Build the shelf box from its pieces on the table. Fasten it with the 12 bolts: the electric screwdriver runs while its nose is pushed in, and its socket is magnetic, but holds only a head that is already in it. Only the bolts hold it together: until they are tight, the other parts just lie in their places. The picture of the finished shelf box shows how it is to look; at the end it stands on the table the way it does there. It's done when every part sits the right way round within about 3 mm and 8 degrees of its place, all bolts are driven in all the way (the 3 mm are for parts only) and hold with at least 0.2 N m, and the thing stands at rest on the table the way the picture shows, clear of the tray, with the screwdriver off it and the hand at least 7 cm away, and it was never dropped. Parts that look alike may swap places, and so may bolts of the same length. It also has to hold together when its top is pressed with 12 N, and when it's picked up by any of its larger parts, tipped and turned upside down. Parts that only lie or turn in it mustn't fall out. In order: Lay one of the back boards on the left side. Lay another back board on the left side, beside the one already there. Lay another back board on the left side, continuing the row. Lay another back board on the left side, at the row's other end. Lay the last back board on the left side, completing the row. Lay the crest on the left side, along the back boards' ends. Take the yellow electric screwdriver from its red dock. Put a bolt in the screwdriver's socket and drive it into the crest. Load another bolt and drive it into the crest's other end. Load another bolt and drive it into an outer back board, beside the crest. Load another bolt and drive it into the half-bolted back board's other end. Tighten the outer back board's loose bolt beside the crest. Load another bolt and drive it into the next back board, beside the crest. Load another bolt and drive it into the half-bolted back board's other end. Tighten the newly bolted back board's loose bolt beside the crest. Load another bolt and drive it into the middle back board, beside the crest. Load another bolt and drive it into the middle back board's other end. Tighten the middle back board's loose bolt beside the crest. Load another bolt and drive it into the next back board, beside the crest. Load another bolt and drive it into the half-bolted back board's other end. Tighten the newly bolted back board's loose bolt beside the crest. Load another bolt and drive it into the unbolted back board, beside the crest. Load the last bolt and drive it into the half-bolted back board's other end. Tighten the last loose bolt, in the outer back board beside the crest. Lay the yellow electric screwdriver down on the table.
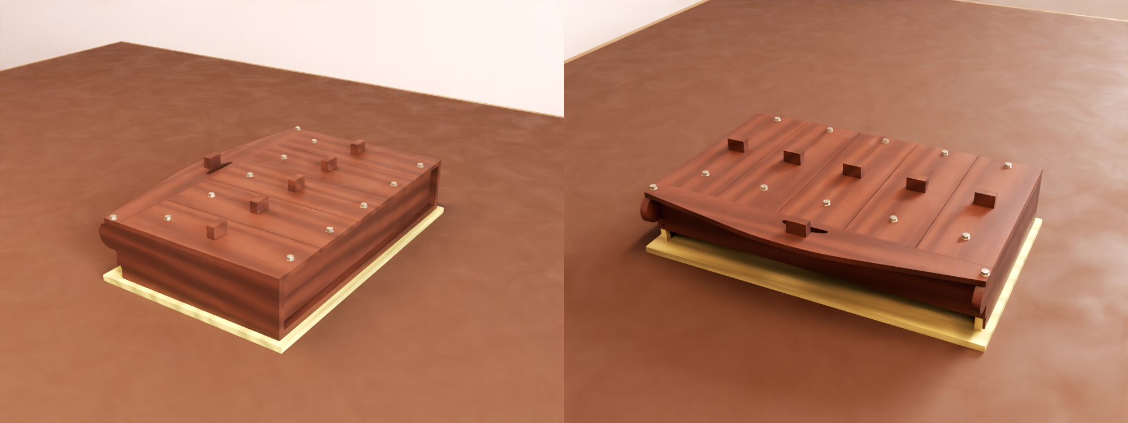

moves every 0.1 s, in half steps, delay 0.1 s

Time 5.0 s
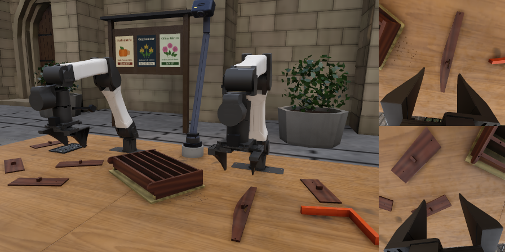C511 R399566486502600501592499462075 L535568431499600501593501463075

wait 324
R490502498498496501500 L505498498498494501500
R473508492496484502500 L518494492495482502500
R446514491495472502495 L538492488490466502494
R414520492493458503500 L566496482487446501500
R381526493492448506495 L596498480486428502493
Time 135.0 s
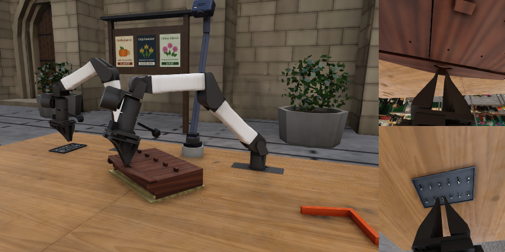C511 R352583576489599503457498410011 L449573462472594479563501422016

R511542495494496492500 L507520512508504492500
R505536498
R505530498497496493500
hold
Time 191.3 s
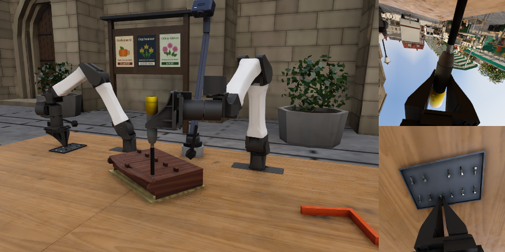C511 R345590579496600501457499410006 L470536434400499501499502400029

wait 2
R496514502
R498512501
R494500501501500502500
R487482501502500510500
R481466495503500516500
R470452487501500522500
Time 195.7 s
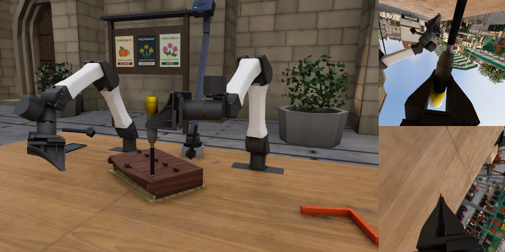C511 R408571444525573436541432439002 L470535434400499501499502400029

R661472453486468478500
R664470461486468478500
R664470472488468477500
R666470480489466479500
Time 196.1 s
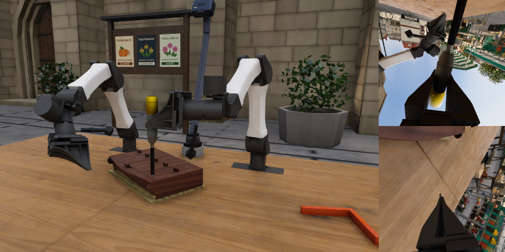C511 R431568439540567438545426449002 L470535434400499501499502400029

R659472489491468480500
R646476495492470482500
R619482498495476485500
R586488497496482486500
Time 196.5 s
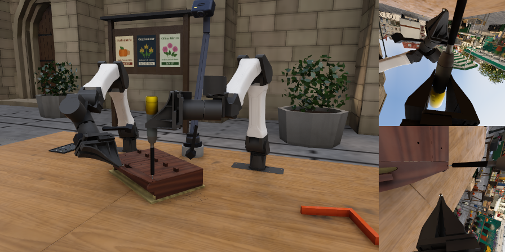C511 R454564438555562443547421459002 L470535434400499501499502400029

R554494494496488491500
hold
hold
hold
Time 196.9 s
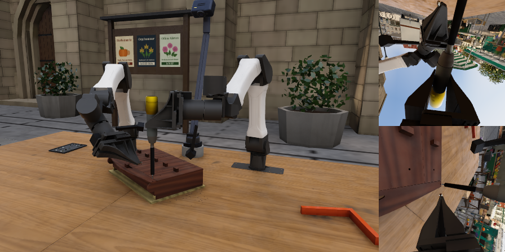C511 R464563440561559448547419464002 L470535434400499501499502400029

hold
R506500489
hold
hold
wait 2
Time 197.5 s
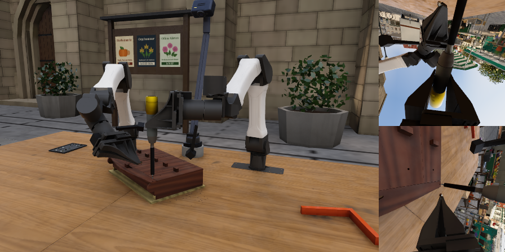C511 R465563440561559447547419464002 L470535434400499501499502400029

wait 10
L498452496
R501498493499500498500 L495466489489496509500
R497494497500500500500 L492480482492494506500
R497494499 L491486480493492505500
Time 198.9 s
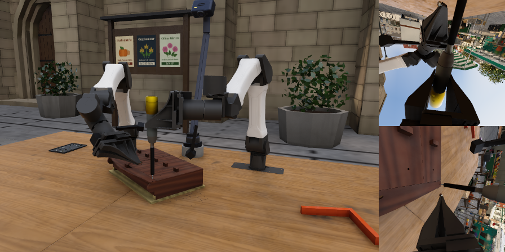C511 R464563440561559447547419464002 L470535434400499501499502400029

R497494499 L491488480
L491490480493494505500
L493488484
hold
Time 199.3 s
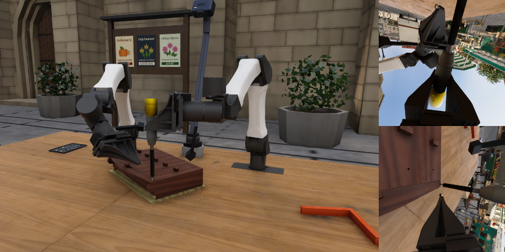C511 R464563440561559447547419464002 L470537433400500499501503400029

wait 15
L495476489
L494480492492500506500
R500496500500500500500 L492484492
L492486492
L492488492493500505500
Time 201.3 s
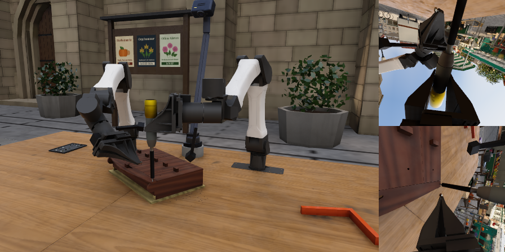C511 R464563440561559447547419464002 L470538433400500499501504400029

L493492494495500504500
L494498496496500502500
L497510497502500499500
L498518495503498497500
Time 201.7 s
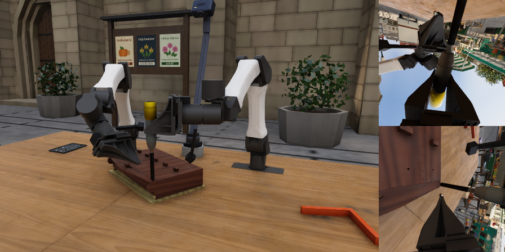C511 R464563440561559447547419464002 L470539433400501499501505400029

L503516481501494497500
L505512472497490499500
L504512470497490499500
L503512472497490499500
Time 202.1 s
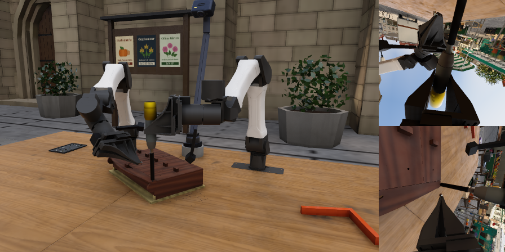C511 R464562440561559447547419464002 L470539432400501498502505400029

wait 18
L501514482499494498500
L499524492503496497500
L504562498516498486500
L510604507531498476500
L514638518543498468500
L517664530555500461500
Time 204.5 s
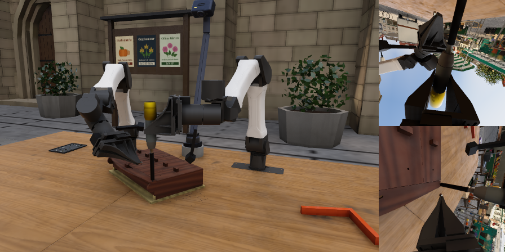C511 R464562440561559447547419464002 L470540432400502498502505400029

L518664531557500460500
L521662532
hold
hold
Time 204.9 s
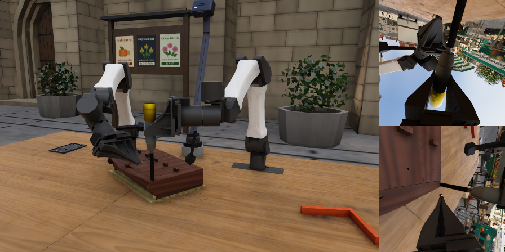C511 R464562440561559447547419464002 L470541433400503499501507400029

hold
hold
L522656530
hold
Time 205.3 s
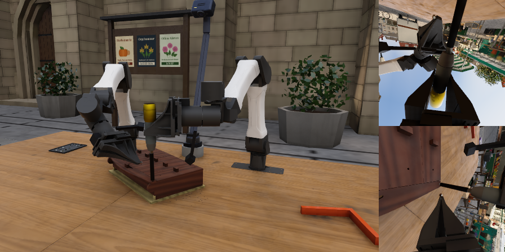C511 R464562440561559447547419464002 L470542432400503499501507400029

L522658530
hold
hold
hold
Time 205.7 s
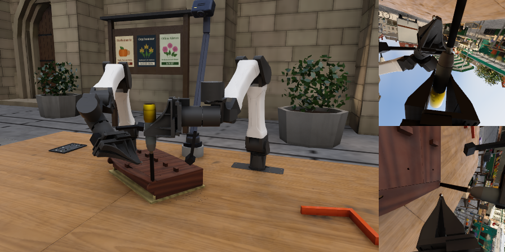C511 R464562440561559447547419464002 L469542432400503499501507400029

hold
hold
L522658530
L522658530553498461500
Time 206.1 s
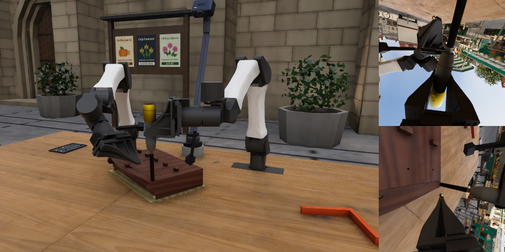C511 R464562440561559447547419464002 L469542432400503499501507400029

hold
hold
L522658530
hold
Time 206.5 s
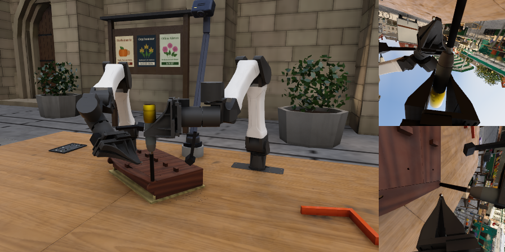C511 R464562440561559447547419464002 L469542432400503499501507400029

hold
L522658530
L522658530553498461500
hold
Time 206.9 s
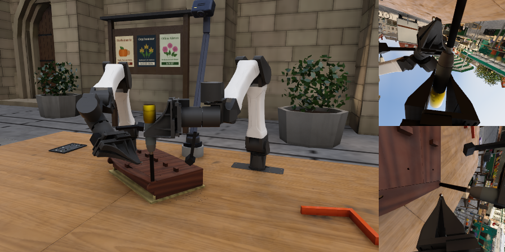C511 R464562440561559447547419464002 L469542432400503499502507400029

L522658530
hold
L522658530
hold
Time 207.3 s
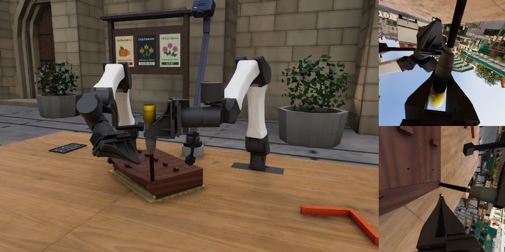C511 R464562440561559447547419464002 L469542432400503499502507400029

hold
L522658530553498461500
hold
hold
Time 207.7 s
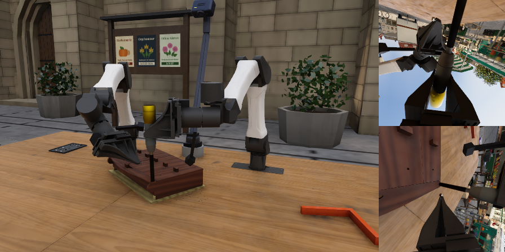C511 R464562440561559447547419464002 L469543432400503498502508400029

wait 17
L520636526546500467500
L511574515525500482500
L505514507505498496500
L504468505490496507500
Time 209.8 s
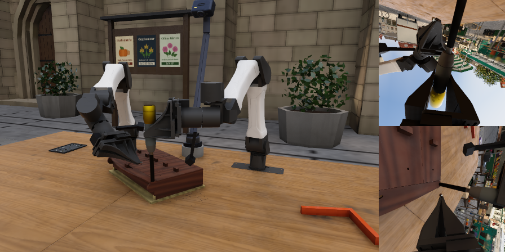C511 R464562440561559447547419464002 L469542432400503498502507400029

L504438505481494513500
L503442503481492513500
L501438502480492513500
L500420500475494518500
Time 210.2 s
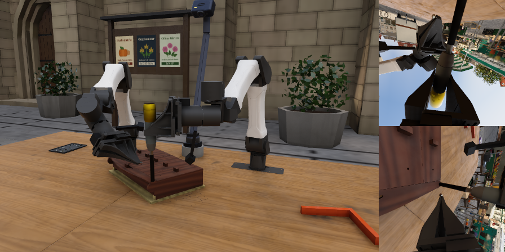C511 R464562440561559447547419464002 L469540432400502497503506400029

L498402496469496520500
L498382496465496524500
L499368498460496528500
L499360498458496529500
L501354497456496530500
L499350498455498533500
L499346498454498533500
L499344498452498534500
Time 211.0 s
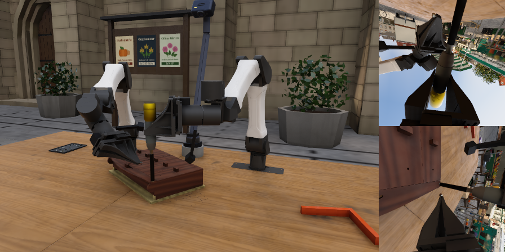C511 R464562440561559447547419464002 L469539432400500496504504400029

L500356500
L501374502462498528500
L501386502
hold
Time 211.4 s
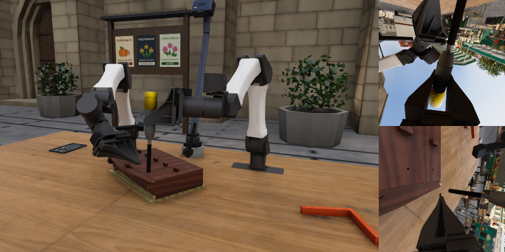C511 R464562440561559447547419464002 L469532432400494496504497400029

L503398503
L506402508473500518500
L510408513476500515500
L513412519480502513500
L514420522481502511500
L513428520482504510500
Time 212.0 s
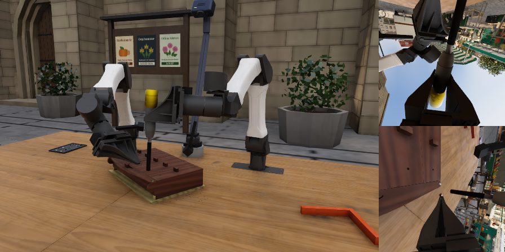C511 R464562440561559447547419464002 L470530432400494496504496400029

hold
L508444514484502509500
hold
hold
